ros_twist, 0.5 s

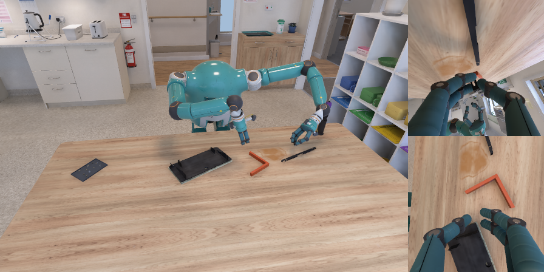R 523 67 911, -16 29 -94, 98 12 -13, 15, tips 0 -17 145, 12 15 146, -12 15 147. L 491 375 843, 38 -70 -60, 92 22 32, 3, tips 0 11 144, 12 -7 145, -12 -11 146. Base. Camera 1487 -254 1586, -83 11 -55, 13 99 0

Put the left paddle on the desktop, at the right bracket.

right_twist: {linear: {x: 0.015, y: 0.052, z: 0.025}, angular: {x: -0.11, y: 0.49, z: -1.22}}
right_gripper: {position: 0.017}
right_thumb: {thumb_x: 0.000, thumb_y: 0.000, thumb_z: 0.000}
right_index: {index_x: 0.000, index_y: 0.000, index_z: 0.000}
right_middle: {middle_x: 0.000, middle_y: 0.000, middle_z: 0.000}
left_twist: {linear: {x: 0.026, y: -0.221, z: 0.013}, angular: {x: -0.59, y: -0.39, z: -0.02}}
left_gripper: {position: 0.000}
left_thumb: {thumb_x: 0.000, thumb_y: 0.000, thumb_z: 0.000}
left_index: {index_x: 0.000, index_y: 0.000, index_z: 0.000}
left_middle: {middle_x: 0.000, middle_y: 0.002, middle_z: -0.001}
cmd_vel: {linear: {x: 0.000, y: 0.000}, angular: {z: 0.000}}
